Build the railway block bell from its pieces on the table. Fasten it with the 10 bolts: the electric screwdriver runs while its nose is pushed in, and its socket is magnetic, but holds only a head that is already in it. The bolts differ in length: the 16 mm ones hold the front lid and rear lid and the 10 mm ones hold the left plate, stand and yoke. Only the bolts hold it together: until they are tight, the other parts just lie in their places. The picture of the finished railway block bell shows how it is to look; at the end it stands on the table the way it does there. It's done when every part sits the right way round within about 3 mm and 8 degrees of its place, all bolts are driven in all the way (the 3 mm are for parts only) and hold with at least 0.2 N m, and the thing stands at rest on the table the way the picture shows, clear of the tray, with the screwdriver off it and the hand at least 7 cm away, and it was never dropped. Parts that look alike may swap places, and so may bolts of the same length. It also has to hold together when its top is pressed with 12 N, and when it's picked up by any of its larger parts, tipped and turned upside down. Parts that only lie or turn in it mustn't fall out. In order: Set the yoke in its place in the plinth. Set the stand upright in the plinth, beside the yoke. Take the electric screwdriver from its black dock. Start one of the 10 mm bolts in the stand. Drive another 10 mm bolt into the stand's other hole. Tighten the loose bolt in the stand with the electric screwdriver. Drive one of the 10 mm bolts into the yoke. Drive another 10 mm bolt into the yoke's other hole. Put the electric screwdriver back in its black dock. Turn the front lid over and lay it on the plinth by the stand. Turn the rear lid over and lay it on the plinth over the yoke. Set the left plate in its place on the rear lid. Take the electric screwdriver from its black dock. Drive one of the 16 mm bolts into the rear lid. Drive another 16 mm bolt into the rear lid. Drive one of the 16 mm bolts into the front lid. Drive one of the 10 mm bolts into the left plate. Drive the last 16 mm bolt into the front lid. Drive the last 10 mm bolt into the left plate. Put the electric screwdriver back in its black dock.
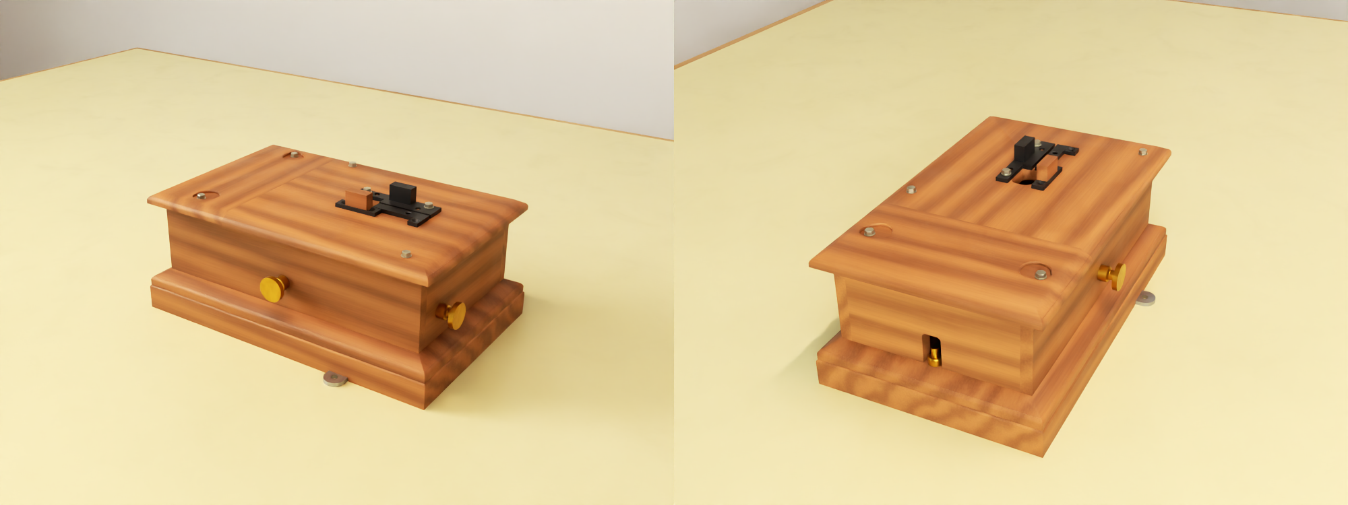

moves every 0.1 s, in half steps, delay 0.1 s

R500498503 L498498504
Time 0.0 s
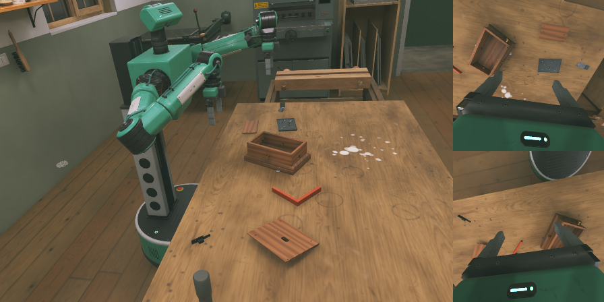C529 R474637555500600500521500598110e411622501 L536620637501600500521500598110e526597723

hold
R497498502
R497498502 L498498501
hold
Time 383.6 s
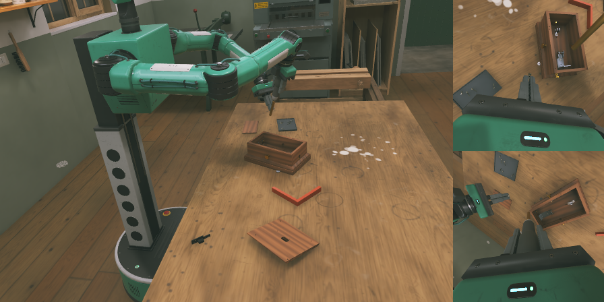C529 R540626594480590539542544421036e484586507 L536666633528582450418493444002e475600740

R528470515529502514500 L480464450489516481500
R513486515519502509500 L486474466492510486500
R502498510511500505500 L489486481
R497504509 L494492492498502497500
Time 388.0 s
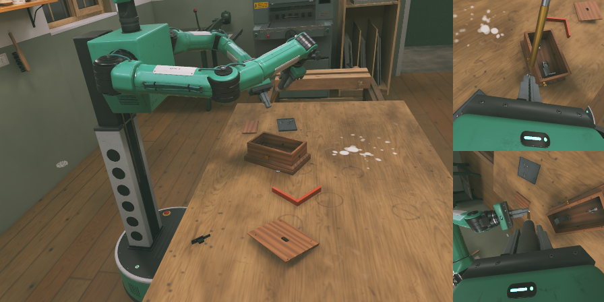C529 R546623599472578556537563431036e486591514 L532659624532574441412500453002e475600739

R491510504
R492508503 L497496500
hold
R496500501
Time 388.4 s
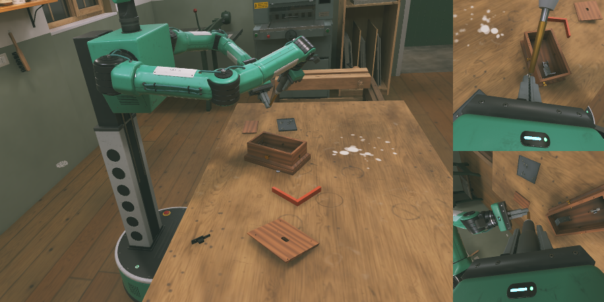C529 R544626601472578556537563431036e485593514 L532659624532574441412500453002e475600739

R498496501
hold
R494494499
hold
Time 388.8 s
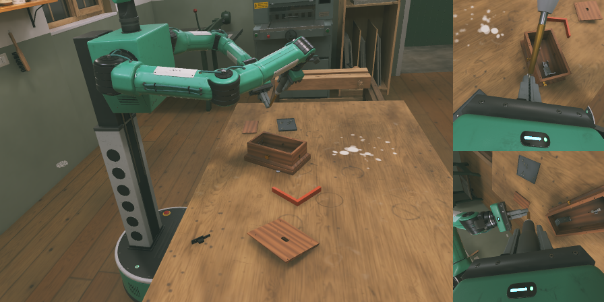C529 R544626601472578556537563431036e486593514 L532659624532574441412500453002e475599739

R495498496
R497500495
R499500496
R500498500
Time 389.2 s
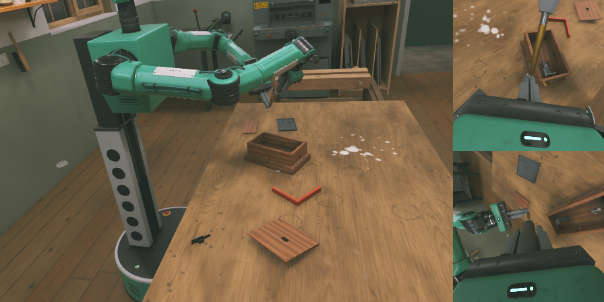C529 R544627601472578556537563431036e485594514 L532659624532574441412500453002e475599739

R500496503 L498500497
R498496504 L496498498
R495500503
R492506503
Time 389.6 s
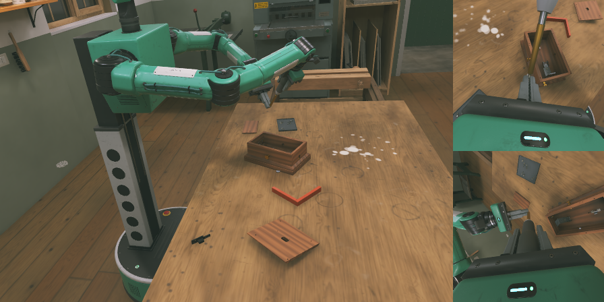C529 R545627602471578556537563431036e486593515 L532659624532574441412500453002e475600739

R490508502
R491510504
R491508504 L499492496
L499490496499500498500
